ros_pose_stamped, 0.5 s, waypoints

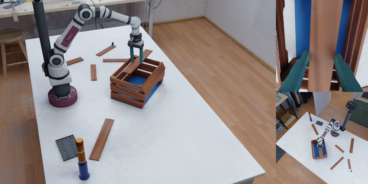R 456 -40 203, 4 -4 -100, -66 75 -5, 48. Camera -82 -1475 1144, 28 74 -61, 94 -35 2
pose: {position: {x: 0.4562, y: -0.0403, z: 0.2029}, orientation: {x: -0.356, y: 0.934, z: -0.025, w: 0.011}}
gripper: {position: 0.0484}

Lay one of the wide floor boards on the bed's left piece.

pose: {position: {x: 0.4824, y: -0.1248, z: 0.1839}, orientation: {x: -0.361, y: 0.932, z: -0.039, w: 0.014}}
gripper: {position: 0.0386}
